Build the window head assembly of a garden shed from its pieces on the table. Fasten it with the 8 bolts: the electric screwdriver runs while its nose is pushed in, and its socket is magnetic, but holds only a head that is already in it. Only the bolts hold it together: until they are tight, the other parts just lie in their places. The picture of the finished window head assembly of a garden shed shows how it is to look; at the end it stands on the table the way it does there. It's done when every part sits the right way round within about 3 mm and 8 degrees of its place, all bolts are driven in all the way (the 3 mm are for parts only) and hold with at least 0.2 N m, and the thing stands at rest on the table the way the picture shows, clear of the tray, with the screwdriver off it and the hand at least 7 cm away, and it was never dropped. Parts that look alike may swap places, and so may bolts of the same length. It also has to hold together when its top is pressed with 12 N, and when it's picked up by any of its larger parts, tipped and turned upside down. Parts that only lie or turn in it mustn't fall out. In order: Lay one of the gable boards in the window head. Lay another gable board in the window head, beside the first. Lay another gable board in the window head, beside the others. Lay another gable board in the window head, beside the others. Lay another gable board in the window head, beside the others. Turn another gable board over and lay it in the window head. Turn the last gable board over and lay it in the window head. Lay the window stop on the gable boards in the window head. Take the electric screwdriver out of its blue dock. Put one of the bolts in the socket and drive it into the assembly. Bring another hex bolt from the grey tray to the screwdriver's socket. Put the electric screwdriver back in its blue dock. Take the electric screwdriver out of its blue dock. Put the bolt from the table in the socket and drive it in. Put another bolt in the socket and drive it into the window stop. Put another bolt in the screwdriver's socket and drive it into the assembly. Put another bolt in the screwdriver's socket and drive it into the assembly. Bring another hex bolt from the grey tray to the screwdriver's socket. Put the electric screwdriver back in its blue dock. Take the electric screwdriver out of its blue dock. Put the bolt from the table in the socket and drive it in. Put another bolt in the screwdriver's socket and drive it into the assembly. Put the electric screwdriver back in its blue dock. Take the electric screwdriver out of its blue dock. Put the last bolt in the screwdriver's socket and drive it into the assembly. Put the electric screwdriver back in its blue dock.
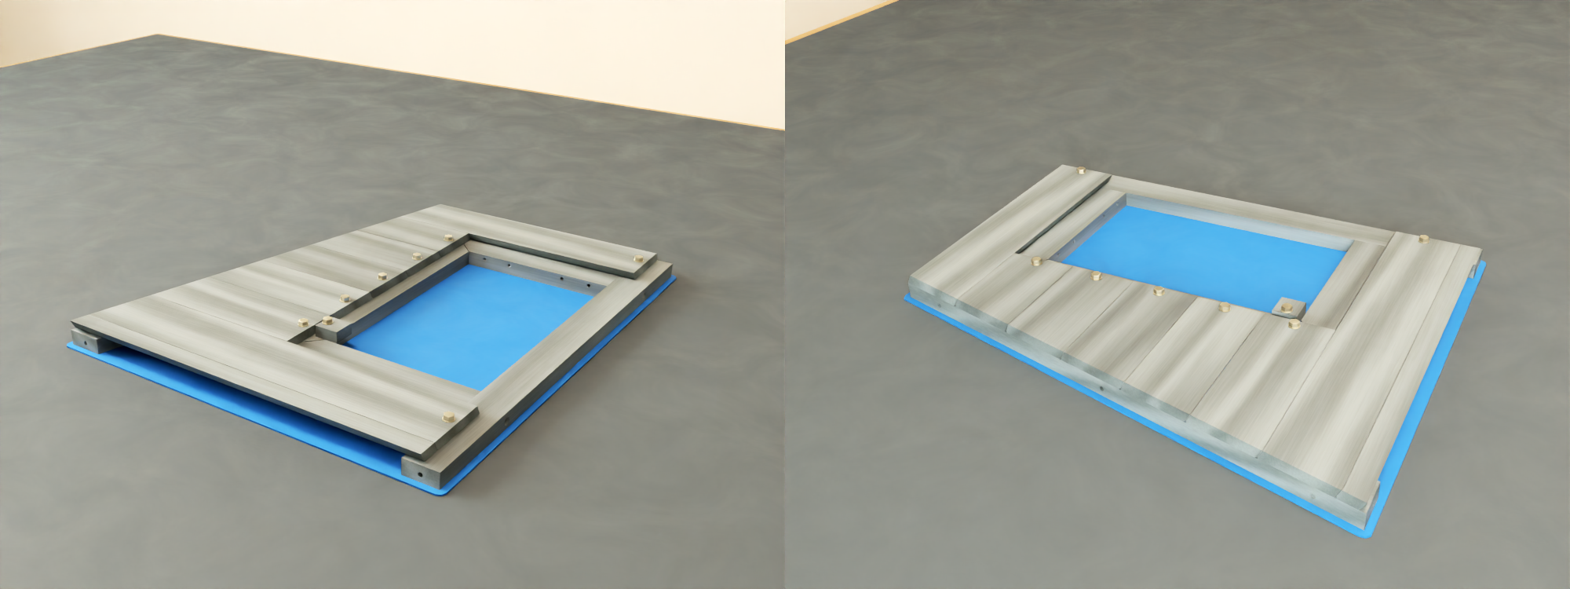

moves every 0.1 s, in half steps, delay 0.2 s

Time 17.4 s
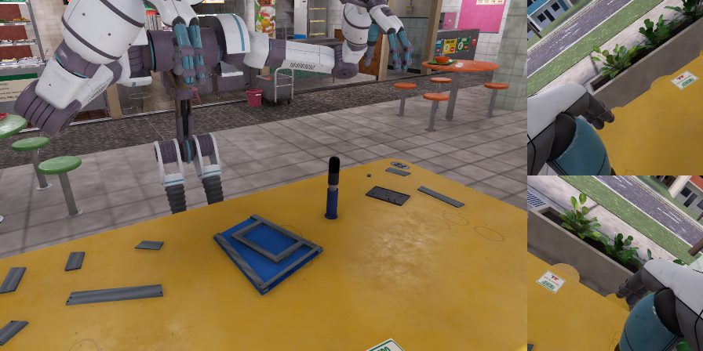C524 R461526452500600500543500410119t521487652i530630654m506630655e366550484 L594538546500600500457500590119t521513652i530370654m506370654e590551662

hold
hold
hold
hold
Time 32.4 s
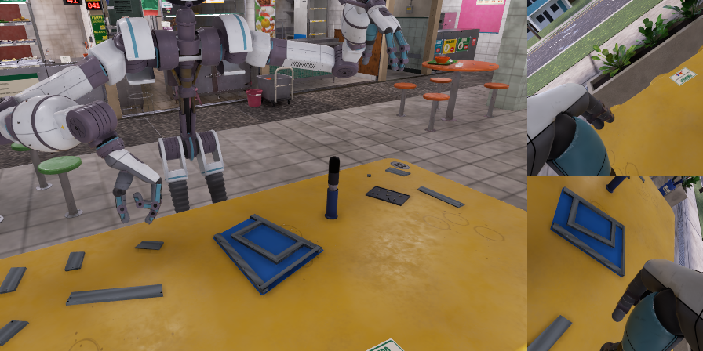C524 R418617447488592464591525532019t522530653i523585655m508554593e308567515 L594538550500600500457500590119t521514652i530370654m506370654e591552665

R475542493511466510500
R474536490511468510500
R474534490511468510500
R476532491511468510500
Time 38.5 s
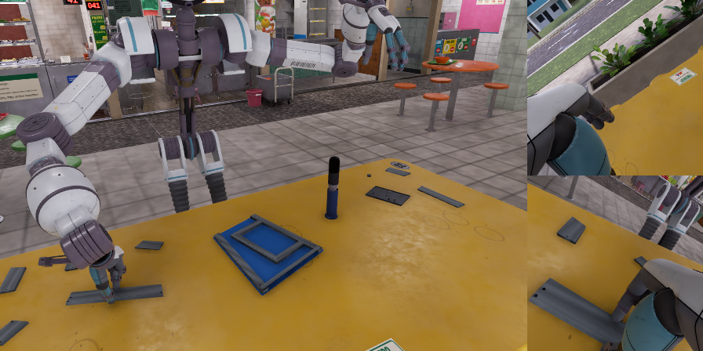C524 R397666442500600498491502600019t522530653i523585654m508554593e344578501 L594538550500600500457500590119t521514652i530370654m506370654e591551665

hold
R500504500
hold
R499504502
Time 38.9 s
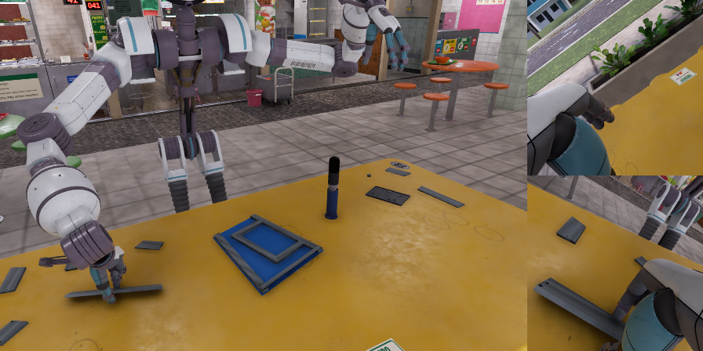C524 R397666442500600498491502600020t522530653i523587655m508554593e344578501 L594538550500600500457500590119t521514652i530370654m506370654e591551665

R500506504
R500506504i499499501
R500504504
R500504504
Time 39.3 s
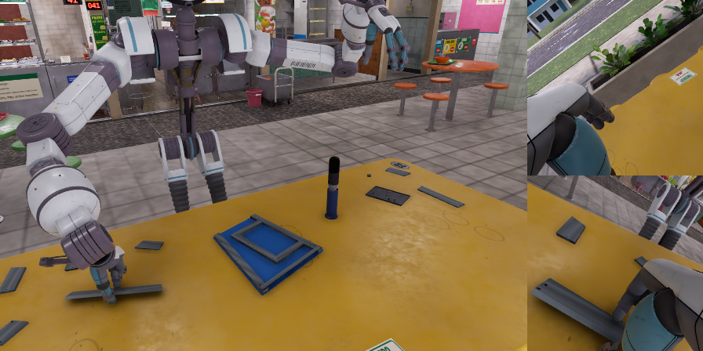C524 R397667443500600498491502600019t521530653i523585655m508554593e343578501 L594538550500600500457500590119t521514652i530370654m506370654e591551665

R499504506
R499502506i500501500
R498502508
R498502508i500501499
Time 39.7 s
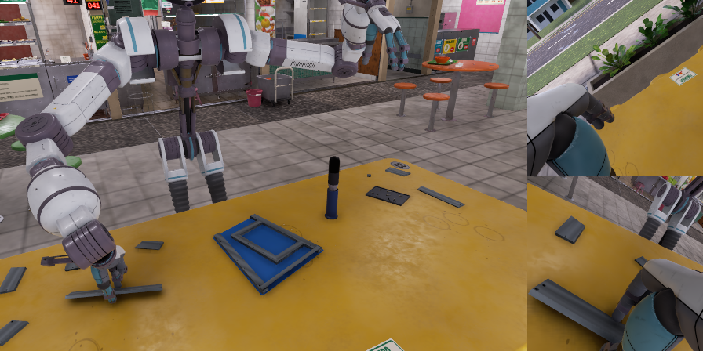C524 R397667444500600498491502600019t521530653i522585656m508554593e342578502 L594538550500600500457500590119t521514652i530370654m506370654e591551665

R498502508
hold
Ri499502500
Ri499502500
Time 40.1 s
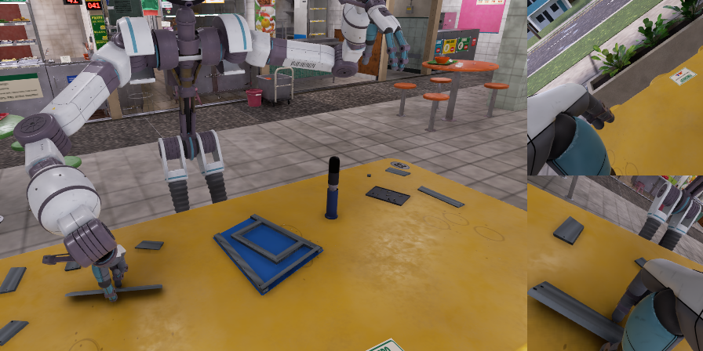C524 R397668445500600498491502600019t521530653i523585654m508555593e341579502 L594538550500600500457500590119t521514652i530370654m506370654e591551665

hold
Re512576535
hold
Rt500503500i500499500
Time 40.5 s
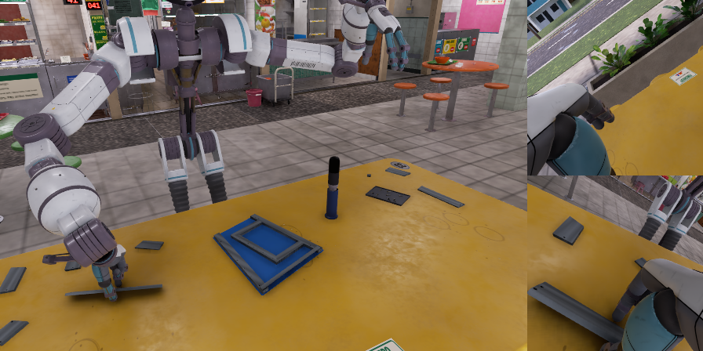C524 R397667445501600498491502600020t522530653i522586654m508555593e341582504 L594538550500600500457500590119t521514652i530370654m506370654e591551665

R496496500497500501500t500505500i500497500e492498503
R499496502496500500500
R499496502491500500500t500504500i501497500e480484500
R502500501491500500500t500504500i501497500
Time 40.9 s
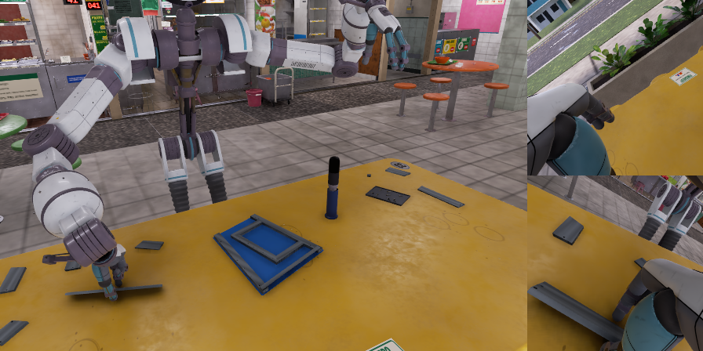C524 R397667445500600497491503600016t522533653i523585654m508554593e341587507 L594538550500600500457500590119t521514652i530370654m506370654e591551665

R502496496492502498500i500497500
R500500496490504498500t500504500i500497500
R499500493488508497500t500504500i500497500
R500500491488510497500i500501500
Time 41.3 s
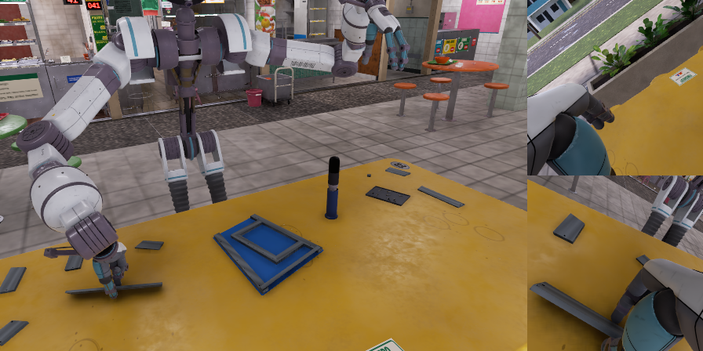C524 R397667445501600491492509599010t522537653i523581654m508554593e337585507 L594538550500600500457500590119t521514652i530370654m506370654e591551666

R501500489486508498500t500501499i500498499m500500499
R501500489487508499500t500503499i500494499m500500497
R499500493492504498500t500503499m501499496
R501500494495500497500t500504499m501500496
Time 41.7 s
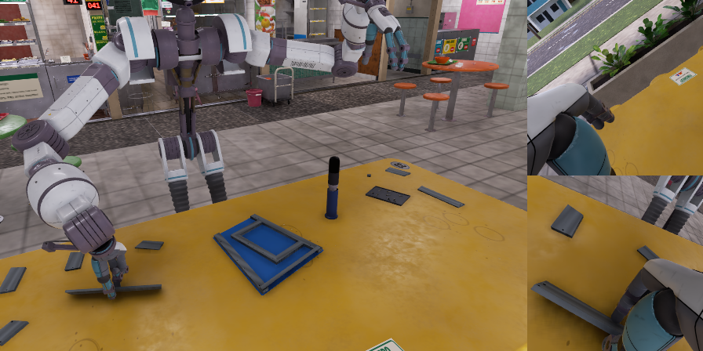C524 R397666442501598481499519598007t522540653i523581654m508555593e333585509 L594538550500600500457500590119t521514652i530370654m506370654e591551666

R502498492t500504499i501496499m500500496
R501498494t500505499i501495499m500500496
R500496500499496502500m500500496
R498498508501492503500t500502500i500498500
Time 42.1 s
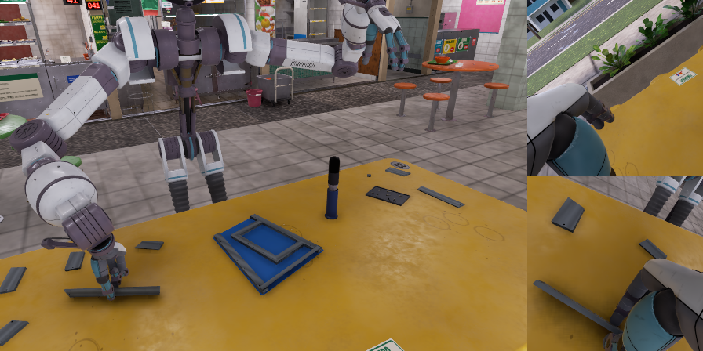C524 R397666441502597478500522597000t522544652i524576654m509554587e332585509 L594538550500600500457500590119t521514652i530370654m506370654e591551665

R497500516504490502500t500497500i500502500m500500502e492494498
R497500521504492502500t500491501i499506501m500500507
R497500525501494503500t499489502i498508502
R497498525500496500500i499506501m500500506
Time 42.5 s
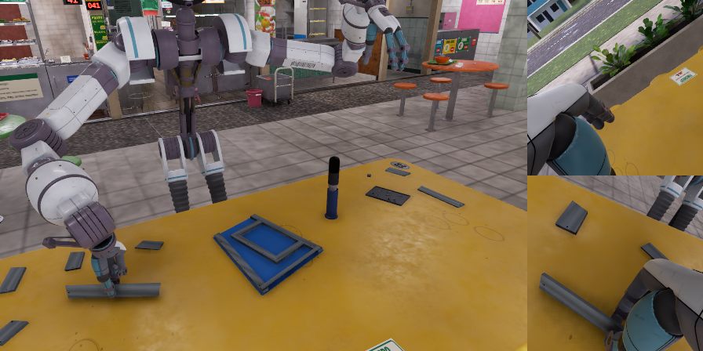C524 R397666443502598479494521598000t522545652i524574653m509554586e331584509 L594538550500600500457500590119t521514652i530370654m506370654e591552665

R499502526503498499500
R499498522506500501500t500499500
R499492517
R499484511506500501500t500498500i499502500
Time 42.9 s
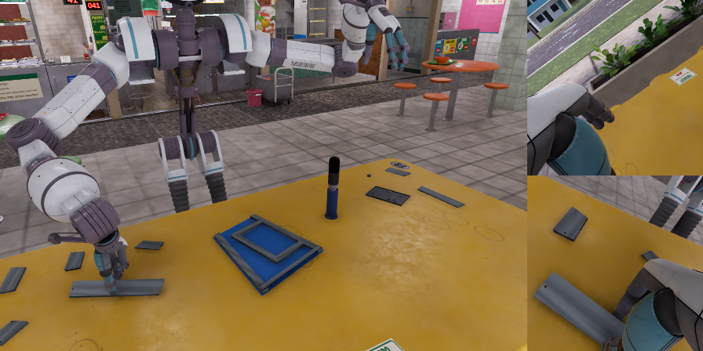C524 R396666449502598480491520598012t521535654i523581655m509554593e328584511 L594538550500600500457500590119t521514652i530370654m506370654e591551665

R500476500511500501500t500495500i499505500
R501470489513500500500t500497500i499502500
R501468483514500502500t500495500i499504500e528484478
R502470481514500502500t500493500i499506500e530476474
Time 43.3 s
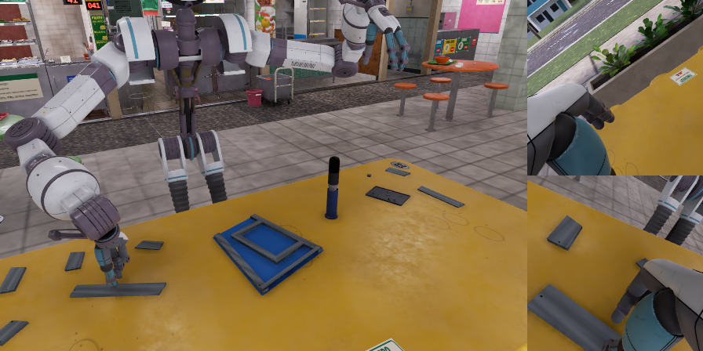C524 R396660450502599487491513599017t521532653i523585655m509554593e329583509 L594538550500600500457500590119t521514652i530370654m506370654e591551665

R504470482514500502500
R502478490513500502500e525484481
hold
hold
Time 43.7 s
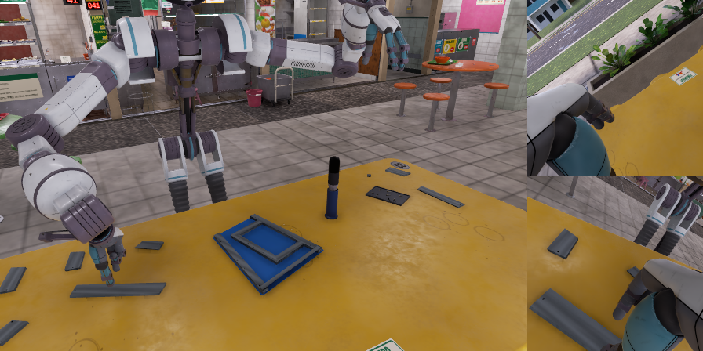C524 R396655447501600497491503600026t521526653i522590655m509554593e335579504 L594538550500600500457500590119t521514652i530370654m506370654e591551665

hold
hold
hold
hold
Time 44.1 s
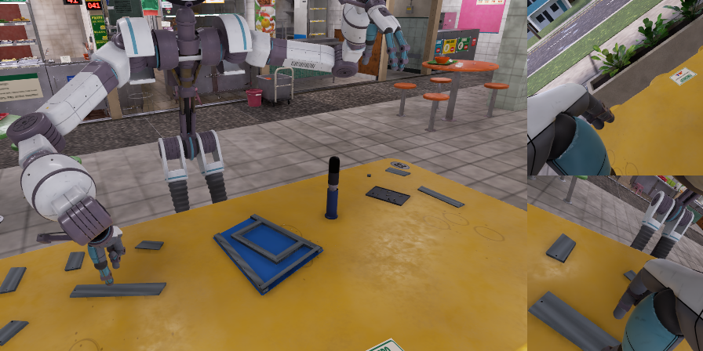C524 R396654447500600498491502600027t521525653i522591655m509554593e335578504 L594538550500600500457500590119t521514652i530370654m506370654e591551665

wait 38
Ri500502500
Rt500492501i499510501
Rt500478502i499519502
Rt501468500i500531499
Rt501473498i501528497
Rt501481496i501519496
